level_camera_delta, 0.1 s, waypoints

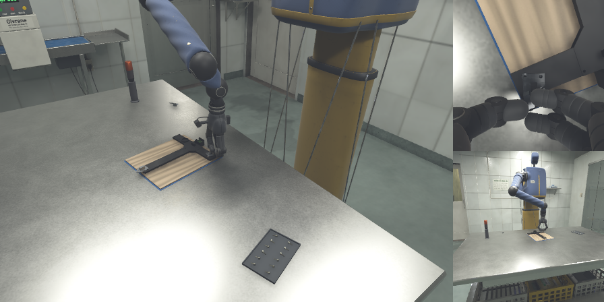R -36 643 991, -1 100 0, -31 0 95, 0, tips 0 -12 158, 15 11 160, -15 7 158. Base. Camera 669, 0 54 84, 100 0 0

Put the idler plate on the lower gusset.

R501501500500500500500t500503498i500493497m500500500 B500500500
